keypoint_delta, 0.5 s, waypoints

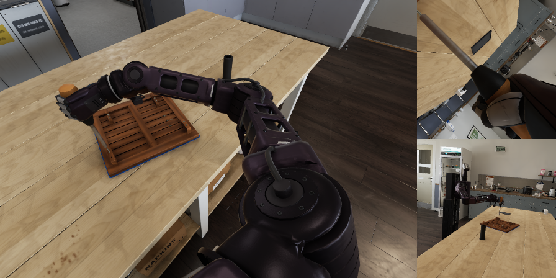R -352 323 379, -94 12 33, -30 21 -93, 0, tips 30 50 88, 17 31 69, 5 25 65, -7 21 62, -18 22 63. Base. Head -51 50. Camera 1299, 0 77 64, 100 0 0

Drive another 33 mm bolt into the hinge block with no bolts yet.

R500512500500501499500501499t498510493i500506475m500514483r499514481l498512473
